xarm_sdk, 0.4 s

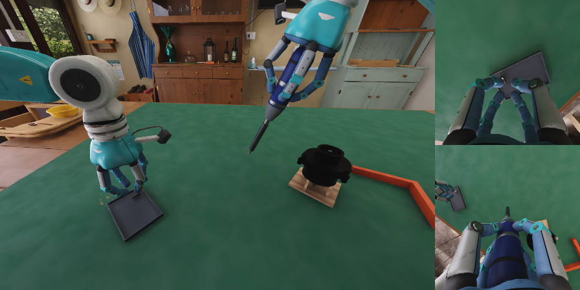R 469 -123 235, 14 26 -96, -26 -92 -29, 27, tips 0 -20 122, 21 0 122, 0 20 123, -21 0 122. L 410 190 49, 0 0 -100, -44 -90 0, 20, tips 0 17 123, 17 0 123, 0 -17 123, -17 0 123. Base. Head 0 32. Camera 167 0 303, 85 0 -53, 0 -100 0
right.set_servo_cartesian([468.9, -123.1, 235.3, -163.3, -3.4, -16.6])
right.set_gripper_position(183)
right.move_thumb(0.0, -20.4, 122.0)
right.move_index(20.6, 0.0, 121.7)
right.move_middle(0.0, 20.2, 122.6)
right.move_ring(-20.9, 0.0, 121.8)
left.set_servo_cartesian([410.1, 190.3, 49.3, -179.9, 0.3, -26.0])
left.set_gripper_position(135)
left.move_thumb(0.0, 16.9, 123.2)
left.move_index(17.1, 0.0, 123.1)
left.move_middle(0.0, -16.5, 123.1)
left.move_ring(-16.9, 0.0, 123.2)
base.move(0.0, 0.0, 0.0)
head.move(0.2, 31.6)

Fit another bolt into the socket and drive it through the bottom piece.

right.set_servo_cartesian([464.9, -183.0, 267.9, -178.4, 0.4, -25.5])
right.set_gripper_position(86)
right.move_thumb(1.0, 5.7, 106.0)
right.move_index(-20.5, 6.0, 87.7)
right.move_middle(1.0, -23.8, 82.6)
right.move_ring(19.0, 6.0, 88.8)
left.set_servo_cartesian([415.6, 190.6, 42.9, -179.8, 0.1, -16.9])
left.set_gripper_position(137)
left.move_thumb(0.0, 17.1, 123.1)
left.move_index(17.3, 0.0, 123.1)
left.move_middle(0.0, -16.7, 123.6)
left.move_ring(-17.1, 0.0, 123.2)
base.move(0.2, 0.0, 0.0)
